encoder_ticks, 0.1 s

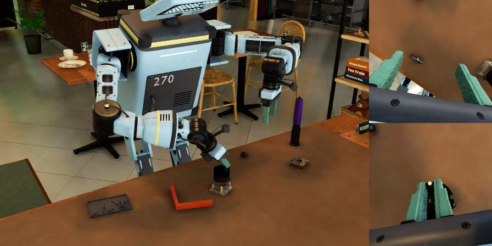R joints 85 29 -86 92 91 -51 -38, 479 -3 109, -2 61 -79, 100 3 0, 12. L joints 106 54 -89 117 88 -90 92, 430 247 224, 0 0 -100, 50 -87 0, 80. Torso joints 465. Camera 1559 -826 870, -78 47 -40, 52 86 -1
3018,2382,1065,3094,3086,1473,1618,12,3255,2667,1039,3375,3051,1026,3096,80,465

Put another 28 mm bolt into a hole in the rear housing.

3031,2392,1073,3109,3099,1453,1631,12,3256,2666,1039,3375,3051,1026,3096,80,465
